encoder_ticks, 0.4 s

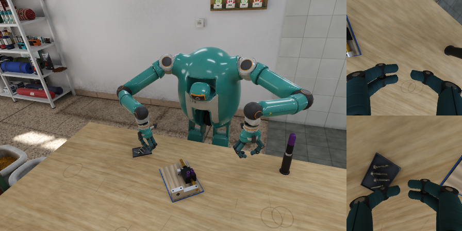R joints 50 56 -47 109 67 -92 -15, 418 -232 65, 1 1 -100, 33 94 1, 14, tips 0 -16 129, 12 15 130, -12 15 130. L joints 55 68 -38 107 81 -100 -15, 439 309 173, 0 0 -100, -50 87 0, 22, tips 0 20 129, 12 -19 131, -12 -19 131. Torso joints 479. Base. Camera 1276 358 906, -77 -37 -53, -38 92 -9
2620,2689,1512,3291,2814,997,1878,14,0,-16,129,12,15,130,-12,15,130,2679,2822,1621,3263,2971,915,1882,22,0,20,129,12,-19,131,-12,-19,131,479,0,0,2048

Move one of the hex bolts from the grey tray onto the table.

2542,2802,1549,3321,2845,1051,1793,14,0,-16,130,12,15,130,-12,15,131,2679,2822,1621,3263,2970,914,1882,22,0,20,129,12,-19,130,-12,-19,131,479,0,0,2048
